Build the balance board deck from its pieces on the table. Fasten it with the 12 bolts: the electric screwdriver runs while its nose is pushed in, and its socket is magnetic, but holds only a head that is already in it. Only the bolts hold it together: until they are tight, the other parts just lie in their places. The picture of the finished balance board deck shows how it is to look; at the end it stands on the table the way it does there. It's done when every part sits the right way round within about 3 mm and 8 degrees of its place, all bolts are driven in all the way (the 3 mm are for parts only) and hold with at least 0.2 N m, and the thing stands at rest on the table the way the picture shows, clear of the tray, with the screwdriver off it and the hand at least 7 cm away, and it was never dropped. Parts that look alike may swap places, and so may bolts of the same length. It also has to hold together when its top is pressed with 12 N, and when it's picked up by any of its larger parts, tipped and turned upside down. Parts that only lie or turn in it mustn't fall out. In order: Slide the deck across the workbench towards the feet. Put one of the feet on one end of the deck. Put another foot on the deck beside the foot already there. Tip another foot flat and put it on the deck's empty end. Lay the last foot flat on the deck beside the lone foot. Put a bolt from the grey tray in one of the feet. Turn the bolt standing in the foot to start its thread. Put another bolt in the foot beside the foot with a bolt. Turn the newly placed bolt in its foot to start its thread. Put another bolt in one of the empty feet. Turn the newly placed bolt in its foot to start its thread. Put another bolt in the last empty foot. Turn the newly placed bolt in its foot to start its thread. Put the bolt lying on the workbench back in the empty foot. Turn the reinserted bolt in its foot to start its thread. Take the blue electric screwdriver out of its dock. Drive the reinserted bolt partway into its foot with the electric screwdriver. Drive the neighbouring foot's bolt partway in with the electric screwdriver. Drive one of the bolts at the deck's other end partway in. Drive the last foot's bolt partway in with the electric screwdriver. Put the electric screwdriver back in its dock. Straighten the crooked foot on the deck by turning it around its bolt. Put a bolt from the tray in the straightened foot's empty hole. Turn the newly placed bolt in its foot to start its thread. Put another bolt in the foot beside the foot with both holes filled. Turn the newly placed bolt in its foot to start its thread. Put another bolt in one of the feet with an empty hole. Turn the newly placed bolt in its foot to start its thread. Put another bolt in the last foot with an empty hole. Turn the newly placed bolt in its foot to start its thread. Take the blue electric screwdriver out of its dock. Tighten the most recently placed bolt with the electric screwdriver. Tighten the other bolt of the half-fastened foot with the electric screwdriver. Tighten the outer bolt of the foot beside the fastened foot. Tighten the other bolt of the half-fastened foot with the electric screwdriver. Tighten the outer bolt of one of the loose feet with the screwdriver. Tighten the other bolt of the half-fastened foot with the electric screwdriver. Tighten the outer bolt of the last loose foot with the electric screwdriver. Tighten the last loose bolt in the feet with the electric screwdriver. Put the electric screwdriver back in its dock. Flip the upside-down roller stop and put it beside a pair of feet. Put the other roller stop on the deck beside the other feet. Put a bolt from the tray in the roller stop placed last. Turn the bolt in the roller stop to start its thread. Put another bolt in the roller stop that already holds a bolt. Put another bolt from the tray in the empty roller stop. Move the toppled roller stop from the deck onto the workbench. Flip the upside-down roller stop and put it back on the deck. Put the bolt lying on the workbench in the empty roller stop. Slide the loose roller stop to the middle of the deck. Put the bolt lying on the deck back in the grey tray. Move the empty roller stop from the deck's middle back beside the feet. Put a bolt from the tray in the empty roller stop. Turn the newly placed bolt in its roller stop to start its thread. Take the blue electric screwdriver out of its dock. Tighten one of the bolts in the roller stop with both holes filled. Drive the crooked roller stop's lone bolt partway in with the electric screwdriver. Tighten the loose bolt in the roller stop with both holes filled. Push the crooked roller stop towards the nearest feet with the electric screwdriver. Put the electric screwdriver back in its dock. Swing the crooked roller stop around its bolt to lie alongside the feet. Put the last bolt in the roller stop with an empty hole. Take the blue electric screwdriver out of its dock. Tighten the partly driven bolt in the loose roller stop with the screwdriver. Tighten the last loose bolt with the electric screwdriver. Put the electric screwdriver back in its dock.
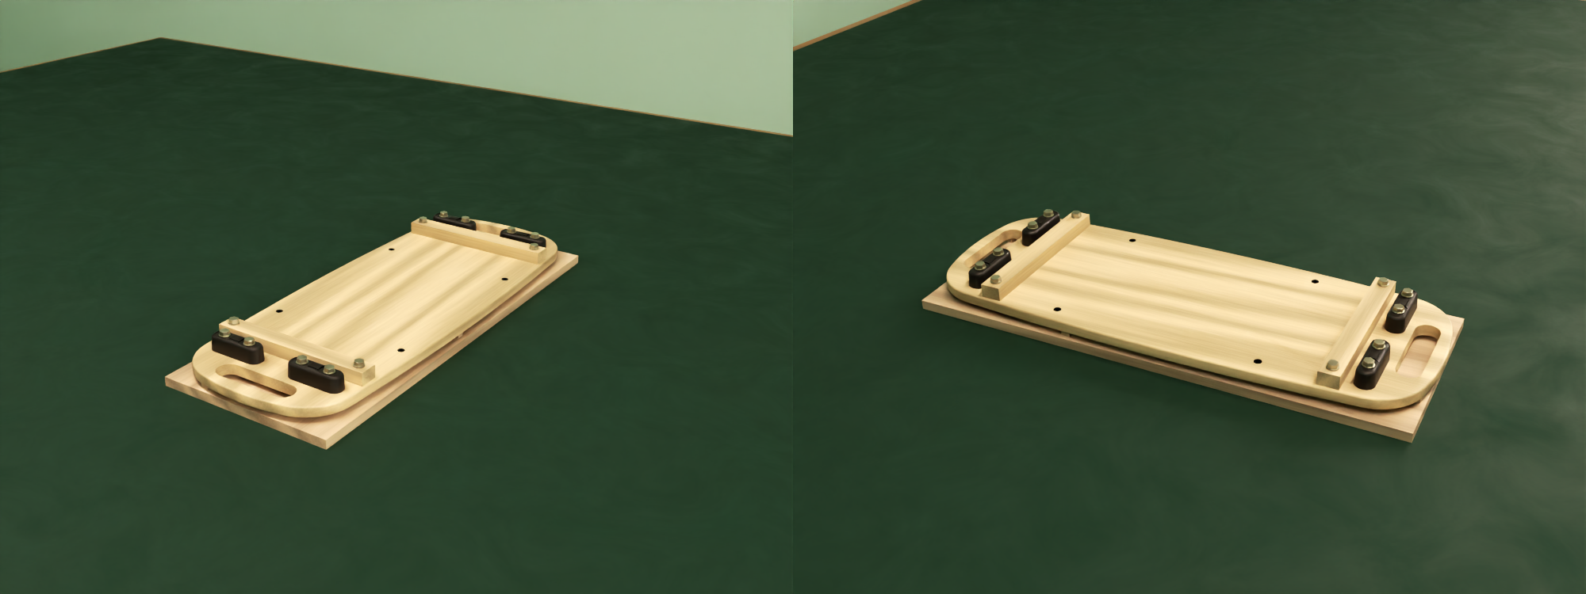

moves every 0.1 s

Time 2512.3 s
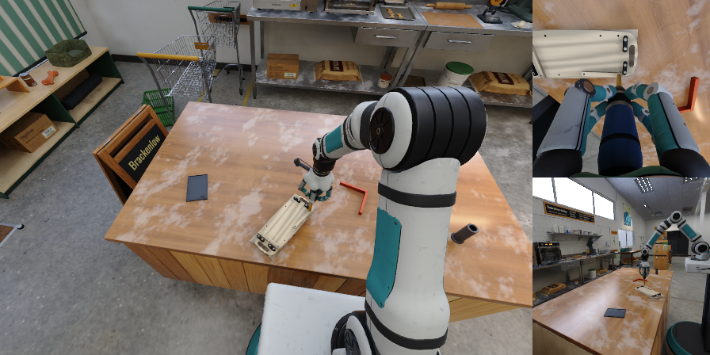C551 R547684378502600503600498491028t500474646i521494645m511516646r486516646l477491646e548545308

Rt498531479m480470472
Rt498531479r523469470
Rt498531479i463508471
Rt498531480m480470473l540511469
Rt498531479
